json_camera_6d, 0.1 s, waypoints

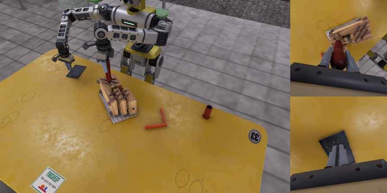R -564 -209 1487, 0 68 73, -92 -30 27, 6. L -201 -151 1044, -1 69 73, 14 -72 68, 34. Base. Camera 1008, 0 -68 -73
{"right": {"position": [-0.564, -0.209, 1.487], "rotation": [-0.403, 0.670, -0.623, -0.915, -0.295, 0.274], "gripper": 0.006}, "left": {"position": [-0.201, -0.151, 1.044], "rotation": [-0.990, -0.112, 0.086, 0.141, -0.718, 0.681], "gripper": 0.034}, "base": [0.000, 0.000, 0.000]}

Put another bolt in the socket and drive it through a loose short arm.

{"right": {"position": [-0.561, -0.214, 1.491], "rotation": [-0.403, 0.670, -0.623, -0.915, -0.295, 0.274], "gripper": 0.008}, "left": {"position": [-0.202, -0.151, 1.044], "rotation": [-0.990, -0.113, 0.088, 0.143, -0.720, 0.679], "gripper": 0.000}, "base": [0.000, 0.000, 0.000]}
